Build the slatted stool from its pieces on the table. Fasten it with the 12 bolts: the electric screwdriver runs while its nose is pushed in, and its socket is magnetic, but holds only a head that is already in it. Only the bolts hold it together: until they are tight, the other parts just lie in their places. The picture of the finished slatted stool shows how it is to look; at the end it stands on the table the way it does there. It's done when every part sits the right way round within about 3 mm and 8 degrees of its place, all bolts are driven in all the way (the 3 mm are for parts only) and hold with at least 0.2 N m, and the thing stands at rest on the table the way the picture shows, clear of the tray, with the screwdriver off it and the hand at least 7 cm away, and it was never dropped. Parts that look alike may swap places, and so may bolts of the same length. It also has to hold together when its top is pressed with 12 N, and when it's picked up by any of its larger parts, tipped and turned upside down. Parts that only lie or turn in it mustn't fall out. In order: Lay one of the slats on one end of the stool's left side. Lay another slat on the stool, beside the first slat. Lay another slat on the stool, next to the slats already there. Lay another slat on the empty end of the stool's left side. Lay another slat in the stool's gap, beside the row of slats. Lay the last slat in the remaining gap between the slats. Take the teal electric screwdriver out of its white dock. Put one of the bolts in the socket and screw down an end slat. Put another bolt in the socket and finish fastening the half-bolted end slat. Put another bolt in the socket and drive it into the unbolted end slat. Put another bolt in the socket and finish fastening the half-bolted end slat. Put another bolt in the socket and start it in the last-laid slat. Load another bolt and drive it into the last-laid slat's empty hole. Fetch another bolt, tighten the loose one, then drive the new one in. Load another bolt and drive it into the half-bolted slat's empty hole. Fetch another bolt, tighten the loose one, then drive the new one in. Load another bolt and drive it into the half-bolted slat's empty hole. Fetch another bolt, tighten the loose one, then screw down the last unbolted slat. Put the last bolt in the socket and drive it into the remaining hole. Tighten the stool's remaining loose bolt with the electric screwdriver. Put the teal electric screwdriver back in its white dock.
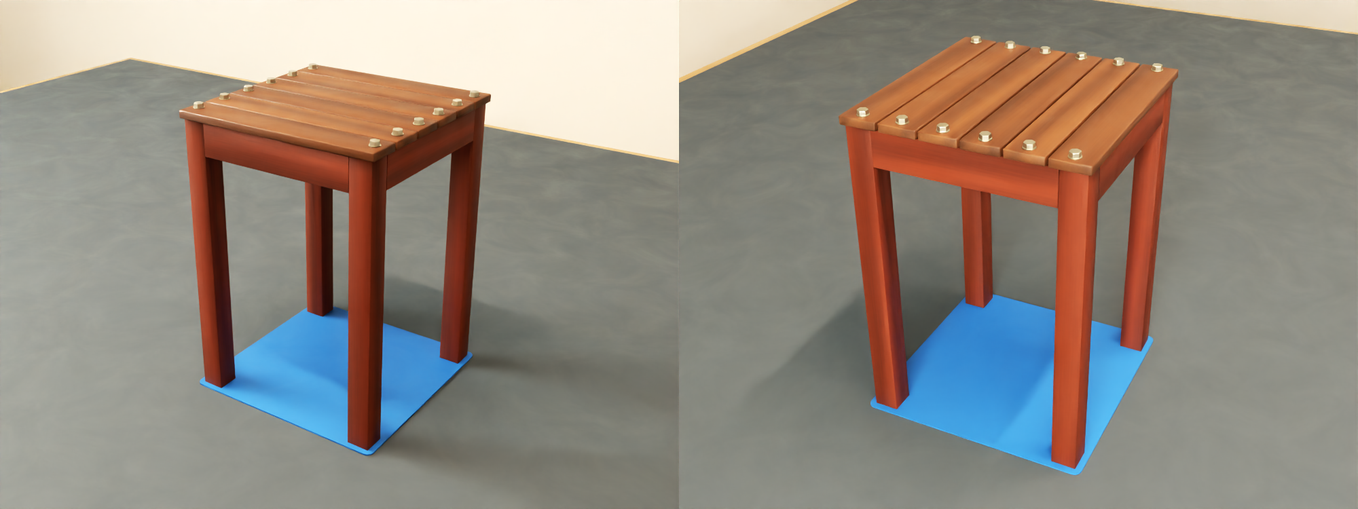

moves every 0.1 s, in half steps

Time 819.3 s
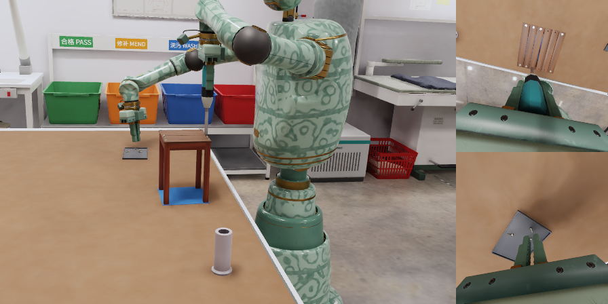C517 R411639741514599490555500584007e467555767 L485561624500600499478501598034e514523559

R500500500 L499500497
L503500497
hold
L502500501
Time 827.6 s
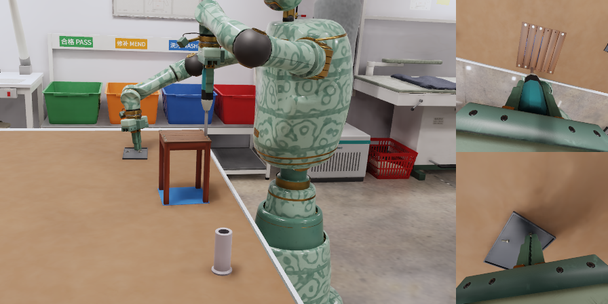C517 R413647740514599491555500583002e467560764 L485563624500600500477500597034e514525559

hold
hold
hold
hold
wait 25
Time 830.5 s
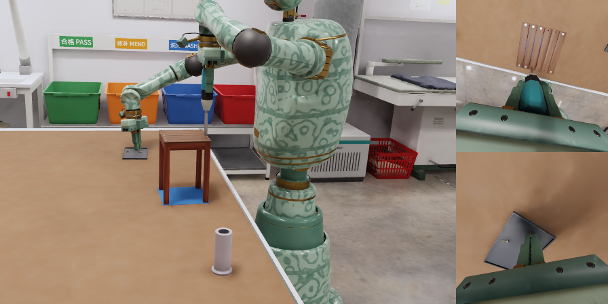C517 R413647740514599491555500583002e467560764 L485563624500600500478500597034e514525559

hold
hold
hold
hold
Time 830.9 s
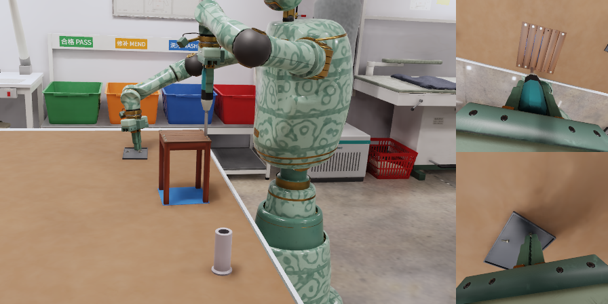C517 R413647740514599491555500583002e467560764 L485563624500600500478500597034e514525559

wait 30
R500498500
R500490500 L501504498
R500472500 L501502498
R500454500500498500500 L501500498
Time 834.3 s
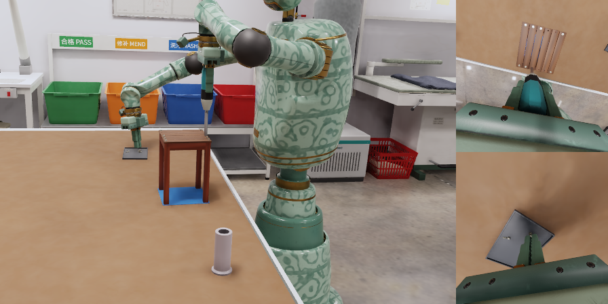C517 R413644740514599491555500583002e467559766 L485563624500600500478500597034e514525559

R503440488495492502500
R512434468489482504500
R523438444481470507500
R530446424475458511500
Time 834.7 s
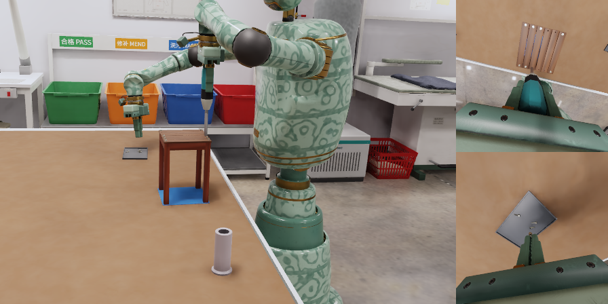C517 R416631732512598484541510591002e468552773 L485563624500600500478500597034e514525559

R535450413470452513500
R538450410468450512500
R538450410469448515500
R536452411469450519500
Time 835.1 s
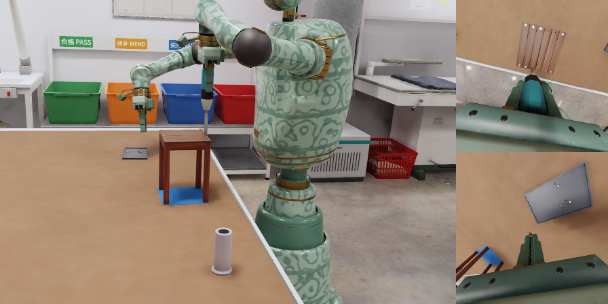C517 R424621713510594468504532595002e470549777 L485563624500600500478500597034e514525559

R536452411470452522500
R538454410470452524500
R540452406469452525500
R536452405471454526500
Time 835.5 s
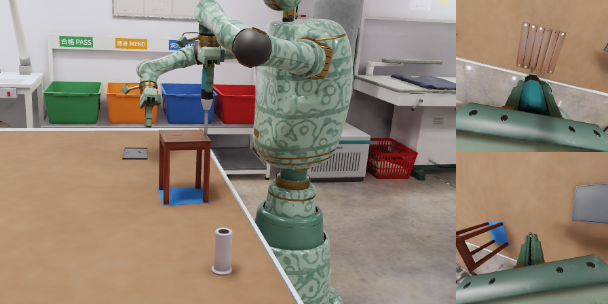C517 R431611694508587451465548581002e471550778 L485563624500600500478500597034e514525559

R536454406472456529500
R535454408471456531500
R537452409472458533500
R536450411471460535500e490504478
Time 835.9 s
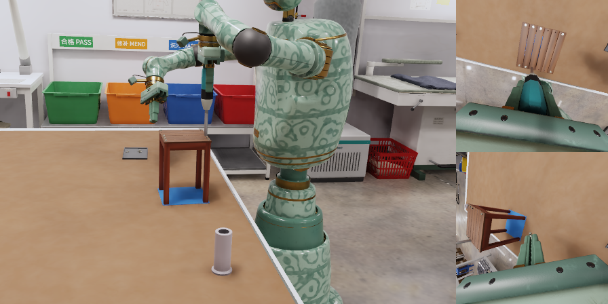C517 R439601675506578437432549554002e469552774 L485563624500600500478500597034e514525559

R535452413472462538500
R536452415472462538500
R536460415473464540500
R538472412472466542500
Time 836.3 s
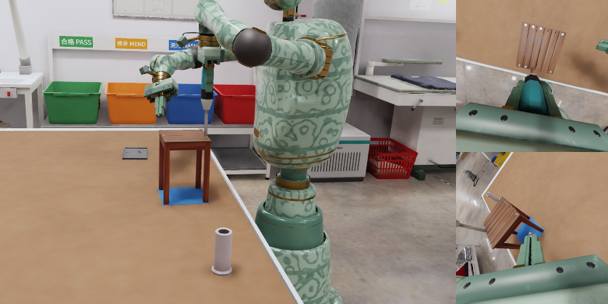C517 R446592657505566425409534524002e467553768 L485563624500600500478500597034e514525559

R539488408473470545500
R540498406473472545500
R536508415477476540500
R529518430482480531500
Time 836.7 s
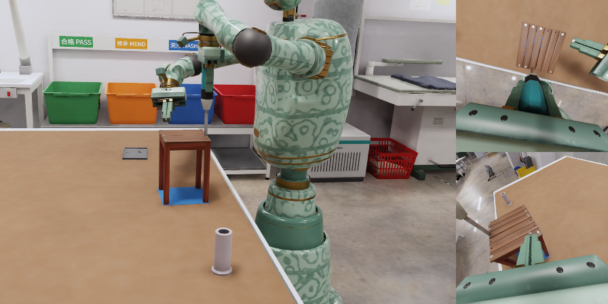C517 R454592638503553415400507501002e465560758 L485563624500600500478500597034e514525559

R520524452488488521500
R511528474495494511500
R505524489
R502516496
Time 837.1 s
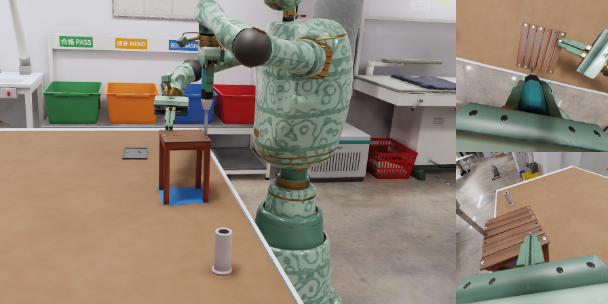C517 R456596633503549413400499496002e466565752 L485563624500600500478500597034e514525559

hold
R500508500
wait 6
L501500498
L500498500
L500490500
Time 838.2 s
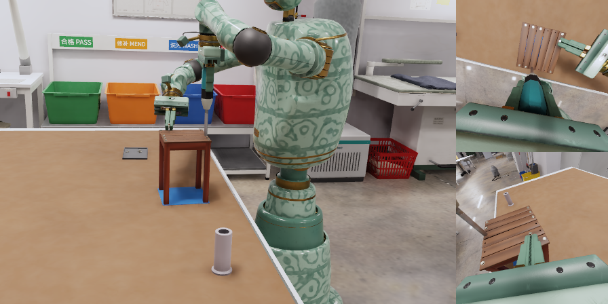C517 R456596633503549413400499496002e466565752 L485562624500600500478500597034e514524559

L498480499
L491468496
L477466492
L458474490
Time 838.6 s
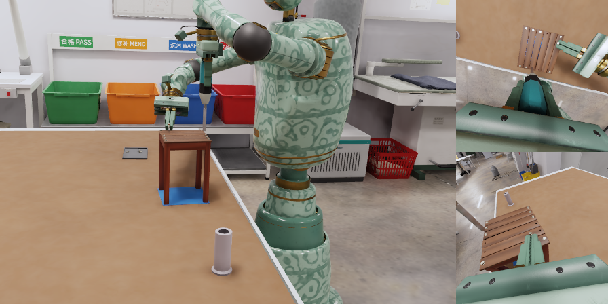C517 R456596633503549413400499496002e466565752 L483558623500600499478501597034e514521560

L439482485
L427488482
L422490478
L424494479
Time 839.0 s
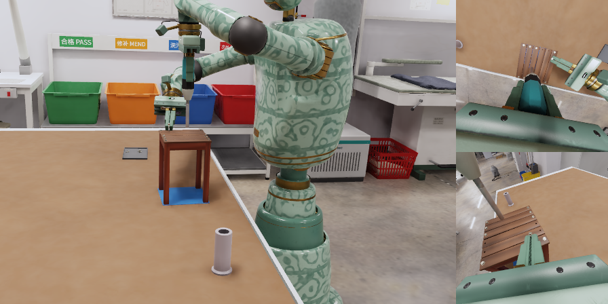C517 R456596633503549413400499496002e466565752 L469555620501600499478501597034e511518563

L426494480
L437492485
L457492489
L476494494
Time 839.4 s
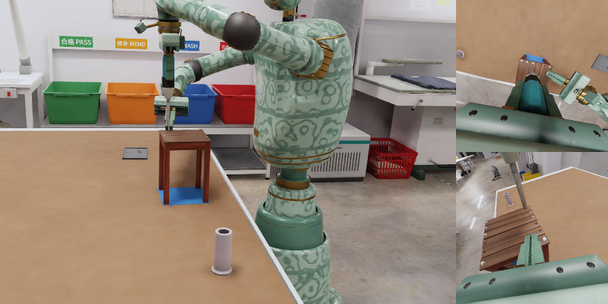C517 R456596633503549413400499496002e466565752 L456554616501600499478501597034e507516568

L491496496
hold
hold
hold
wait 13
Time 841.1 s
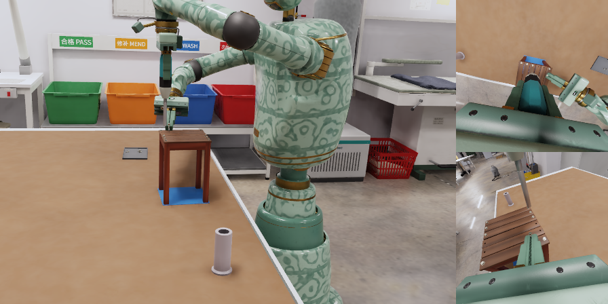C517 R456596633503549413400499496002e466565752 L455554616500600499478501597034e507515568

L500502500
L499516502
L497526503
L497530501
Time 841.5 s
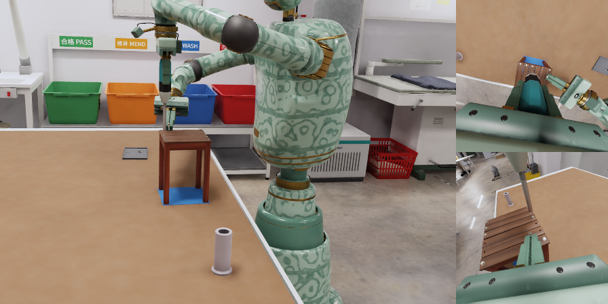C517 R456596633503549413400499496002e466565752 L454558616500600499478501597034e506517568

L499524502
L500512500
hold
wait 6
L500500500
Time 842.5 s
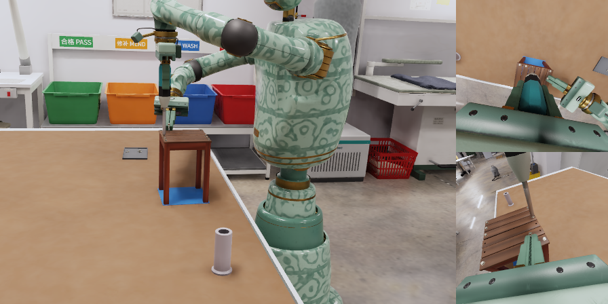C517 R456596633503549413400499496002e466565752 L454561616500600499478501597034e506520567

L500502500
L500502500
L500502500
L500504500
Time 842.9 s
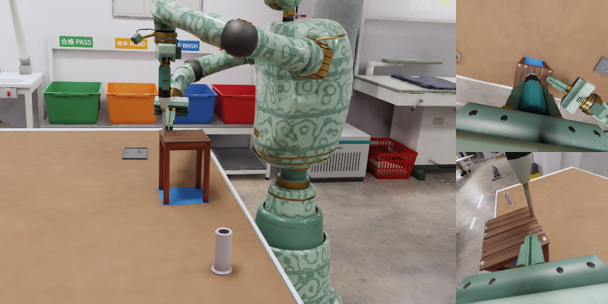C517 R456596633503549413400499496002e466565752 L454562616500600499478501597034e506520567

L500504500
L500504500
hold
L501504498
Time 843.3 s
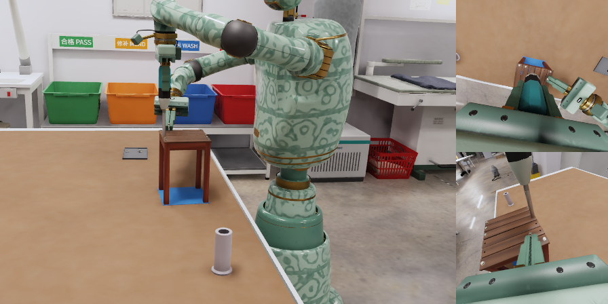C517 R456596633503549413400499496002e466565752 L454562616500600499478501597034e506520567

hold
hold
hold
L502504501
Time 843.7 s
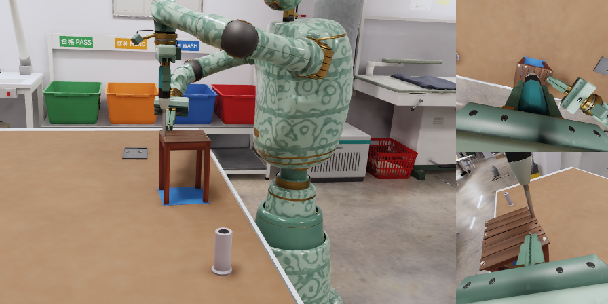C517 R456596633503549413400499496002e466565752 L454562616500600499478501597034e506521567

hold
L500500500
L500496500
L500496500
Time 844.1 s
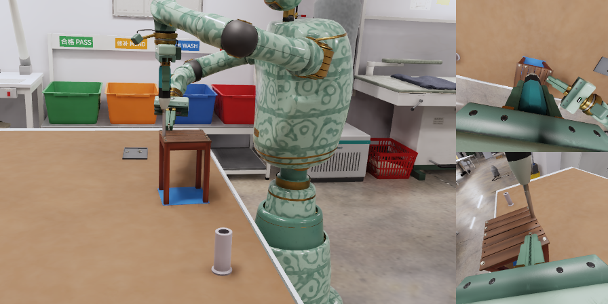C517 R456596633503549413400499496002e466565752 L454562616500600499478501597034e506520567

hold
hold
hold
hold
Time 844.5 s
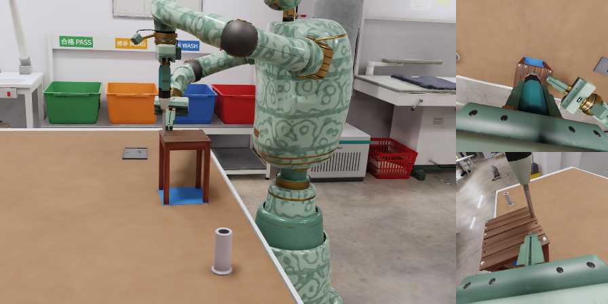C517 R456596633503549413400499496002e466565752 L454562616500600499478501597034e506520567

hold
hold
hold
hold
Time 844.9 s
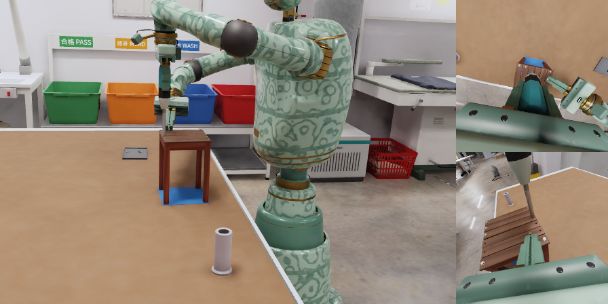C517 R456596633503549413400499496002e466565752 L454562616500600499478501597034e506520567

L500500500
L502504501
L500508500
L498510499
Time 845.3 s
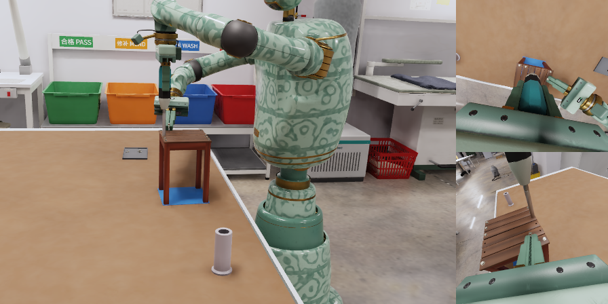C517 R456596633503549413400499496002e466565752 L454562616500600499478501597034e506520567

L498508499
L500508500
hold
hold
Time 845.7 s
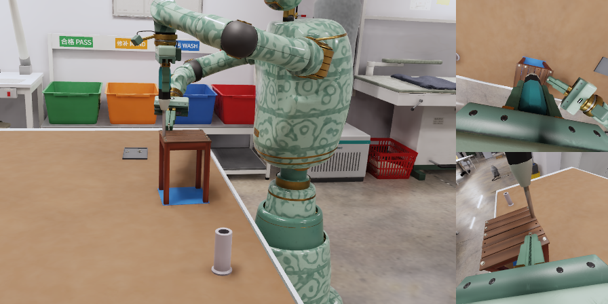C517 R456596633503549413400499496002e466565752 L454563616500600499478501597034e506521567

hold
hold
hold
hold
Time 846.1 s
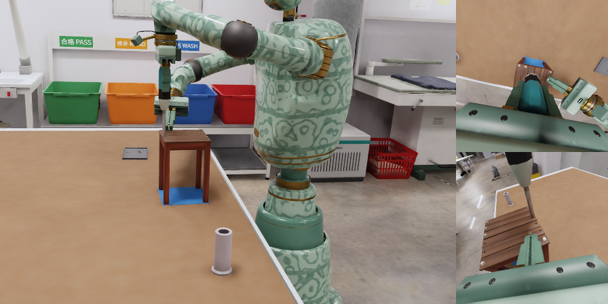C517 R456596633503549413400499496002e466565752 L454563616500600499478501597034e506521567

L500508500
hold
hold
hold
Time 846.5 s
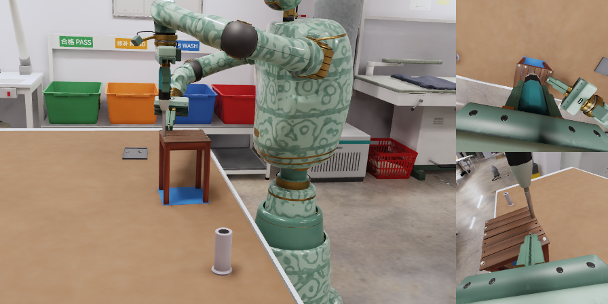C517 R456596633503549413400499497002e466565752 L454563616500600499477501597034e506521567

hold
hold
hold
hold
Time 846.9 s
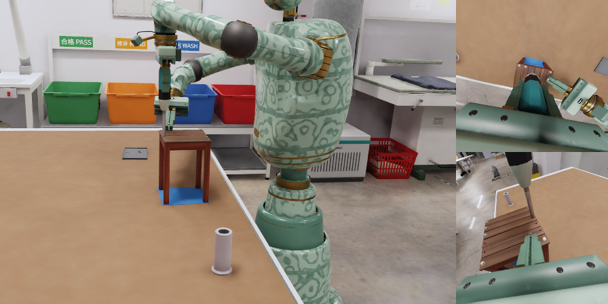C517 R456596633502549413400499497002e466565752 L454563616500600499478501597034e506521567

hold
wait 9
L500504500
L500500500
L500494500
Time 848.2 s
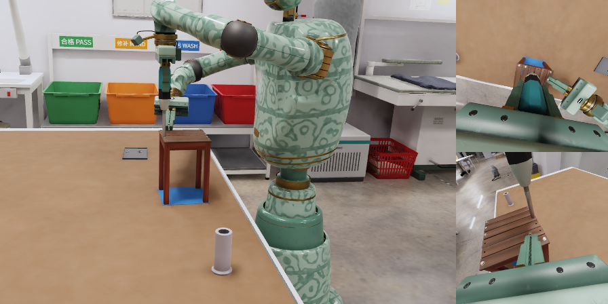C517 R456596633503549413400499496002e466565752 L454563616500600499478501597034e506521567

L502484501
L508476501
L524468504
L542472510
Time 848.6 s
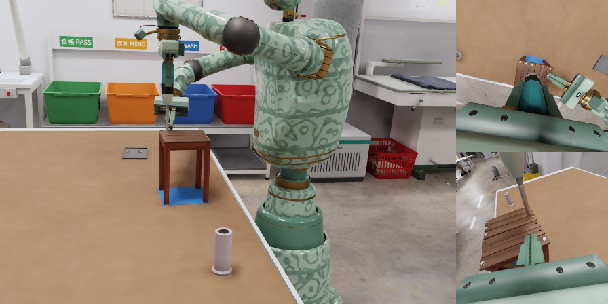C517 R456596633503549413400499496002e466565752 L457558617500600499478501597034e507518567

L561478516
L575486518503500499500
L579490520
L579492520e516512483
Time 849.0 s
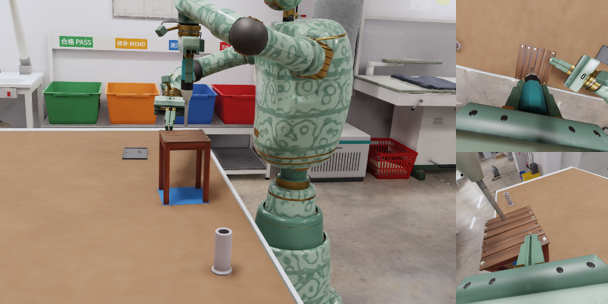C517 R456596633503549413400499496002e466565753 L472556621499600500478500597034e511518563

L575492518
L565492516
L550494511
L531496505
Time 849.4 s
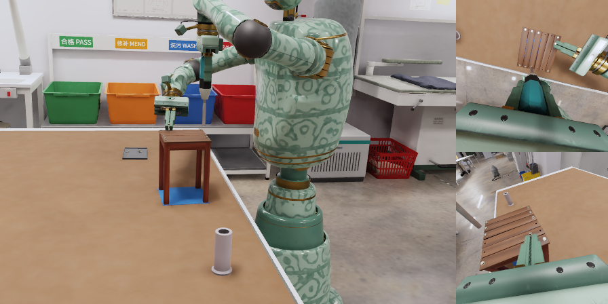C517 R456596633503549413400499496002e466565752 L484555624500600500478500597034e514520560

L514498502
hold
hold
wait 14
L500500500
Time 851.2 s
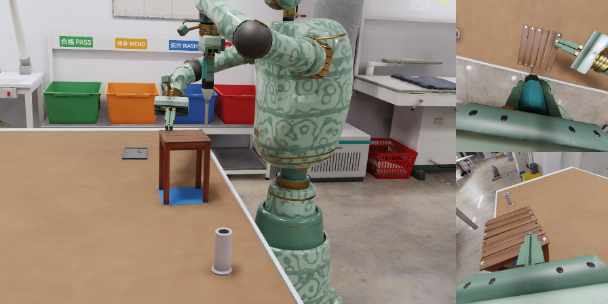C517 R456596633503549413400499496002e466565752 L485555624500600500478500597034e514520560

L500512500
L501524498
L500528496
L500524496
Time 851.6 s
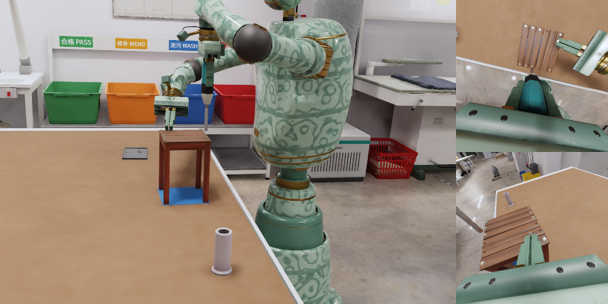C517 R456596633503549413400499496002e466565752 L485559624500600500478500597034e514523559

L501512498
hold
hold
L500498500
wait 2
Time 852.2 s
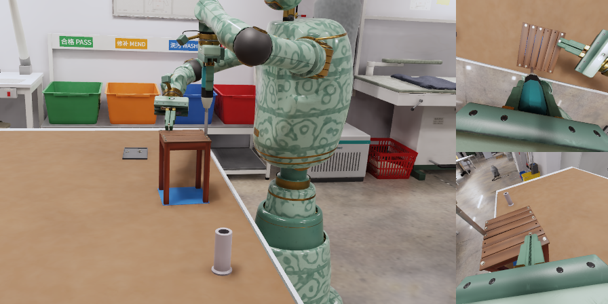C517 R456596633503549413400499496002e466565752 L485561623500600500478500597034e514524559

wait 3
L502500501
L502502501
L502504501
L500504500
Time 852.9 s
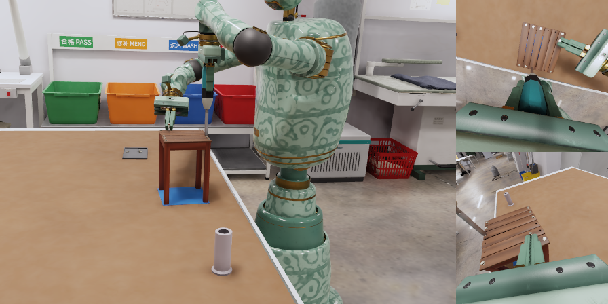C517 R456596633503549413400499496002e466565752 L485562624500600500478500597034e514524559

L500506500
L501508498
L500508500
hold
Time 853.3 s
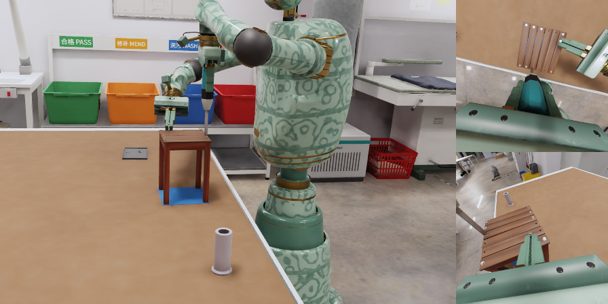C517 R456596633503549413400499497002e466565752 L485562623499600500478500597034e514524559

L499506502
hold
L499504497
hold
